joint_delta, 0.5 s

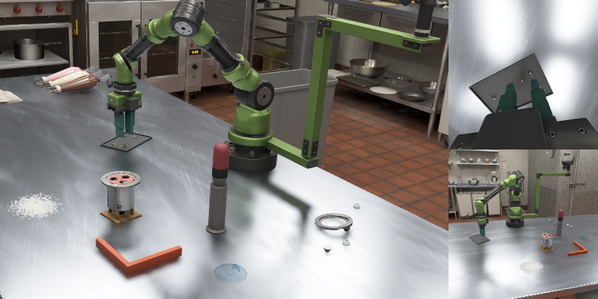R joints -2 44 -62 113 31 64 155, 265 -281 51, 0 -1 -100, 98 21 0, 26. Camera 1037 1230 657, -57 -74 -36, -81 59 6

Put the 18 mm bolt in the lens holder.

R526522514488517502501500
